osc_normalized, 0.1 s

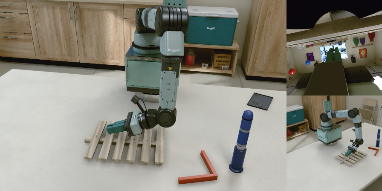R 434 -108 65, 6 -93 -35, 100 6 0, 6. Camera 1276 149 682, -87 -14 -47, -16 99 1

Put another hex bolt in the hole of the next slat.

[0.001, -0.007, -0.013, 0.000, 0.000, 0.000, 1.00]
